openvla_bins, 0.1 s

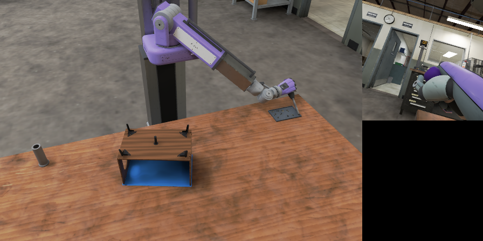R 631 -198 1723, 58 6 81, 67 -60 -44, 0, tips 36 66 101, 19 31 74, 5 29 74, -8 26 70, -20 27 70. Base. Camera 1031, -3 -77 -64

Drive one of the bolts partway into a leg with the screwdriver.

128 128 129 128 128 128 0 128 128 128 128 128 128 128 128 128 127 128 128 128 128 128 128 128 128
